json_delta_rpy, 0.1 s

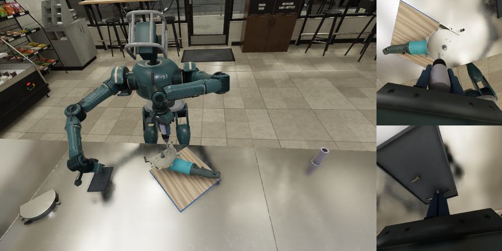R 475 -319 778, -41 7 -91, -17 -99 0, 2. L 432 70 1016, 0 0 -100, -63 -77 0, 38. Base. Camera 1075 204 1618, -75 -2 -67, 2 100 -6

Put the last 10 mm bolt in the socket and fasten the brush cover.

{"right": {"grip": 0.03}, "left": {"position": {"x": -0.9, "y": 0.4, "z": -1.0}, "grip": 0.00}}
